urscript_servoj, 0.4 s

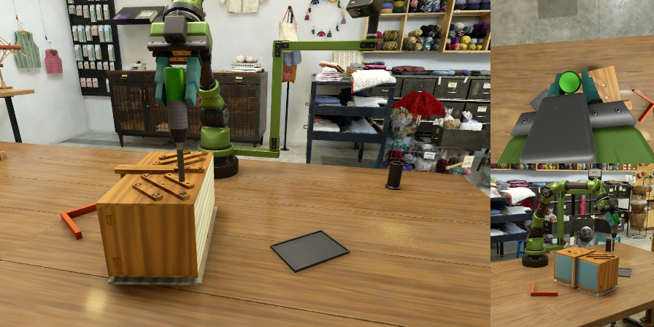R joints 6 27 30 62 -40 70 -5, 577 120 347, 56 9 -82, 14 -99 -2, 35. Camera 1021 324 400, -93 -19 -33, -21 98 1
servoj([0.0992, 0.4768, 0.5213, 1.0894, -0.6974, 1.2198, -0.0790])
rq_move(159)

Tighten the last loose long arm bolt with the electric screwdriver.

servoj([0.1331, 0.4752, 0.5634, 1.1510, -0.7101, 1.1627, -0.0313])
rq_move(186)
